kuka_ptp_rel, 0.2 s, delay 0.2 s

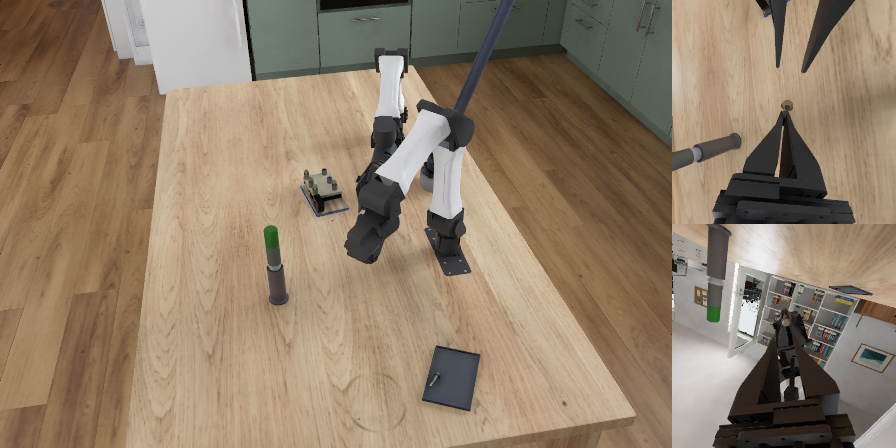R joints 74 31 97 -27 96 -27, 269 279 141, 37 91 -20, -85 25 -46, 22. L joints -39 3 114 73 53 24, 293 340 122, 27 -55 -79, -84 26 -47, 4. Camera 510 1535 1064, -11 -79 -60, -99 16 -4

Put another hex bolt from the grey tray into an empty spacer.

R: PTP_REL {A1 0.00, A2 1.01, A3 -0.90, A4 -0.59, A5 -0.11, A6 -0.10}
L: GRIP(0.0)
